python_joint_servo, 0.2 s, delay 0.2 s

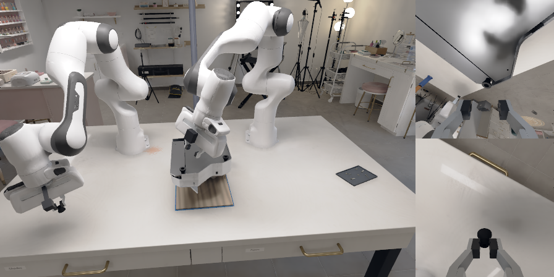R joints -7 24 -7 121 21 40 -57, 615 -482 115, 1 18 -98, 45 -88 -16, 12. L joints 23 11 15 122 25 37 -28, 528 -30 248, 0 -38 -93, 71 65 -27, 37. Camera 1289 -27 695, -88 6 -47, 7 100 -2
right.servo_j([-0.120, 0.412, -0.126, 2.113, 0.362, 0.692, -0.987])
right.gripper.move(0.012)
left.servo_j([0.401, 0.198, 0.254, 2.122, 0.444, 0.639, -0.484])
left.gripper.move(0.037)

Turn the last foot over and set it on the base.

right.servo_j([-0.161, 0.260, -0.032, 2.196, 0.590, 0.865, -1.001])
right.gripper.move(0.000)
left.servo_j([0.222, 0.034, 0.294, 2.308, 1.227, 0.756, -0.900])
left.gripper.move(0.040)
